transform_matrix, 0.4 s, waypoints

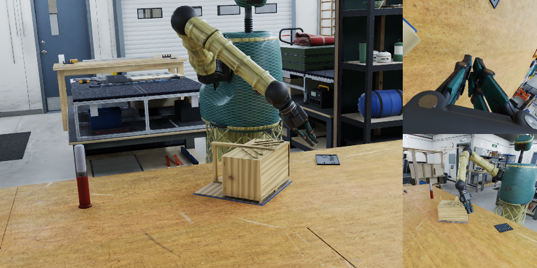R 795 -43 173, 2 59 -81, 15 80 58, 6. Base. Camera 2424 -895 626, -94 25 -22, 26 96 -5
matrix: -0.988 0.154 0.019 0.795 0.136 0.797 0.588 -0.043 0.075 0.584 -0.809 0.173; gripper: 0.006
base: 0.000 0.000 0.000

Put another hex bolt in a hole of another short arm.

matrix: -0.833 0.553 0.031 0.815 0.379 0.529 0.759 -0.103 0.404 0.644 -0.650 0.204; gripper: 0.000
